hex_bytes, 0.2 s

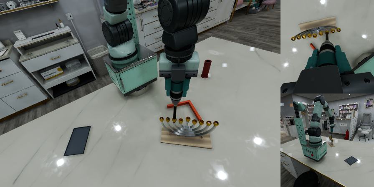R 73 285 296, 0 100 1, -98 0 21, 37. Camera 1330, -10 68 72, 99 15 0

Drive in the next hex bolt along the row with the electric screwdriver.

80B7FA7C8800800800C72
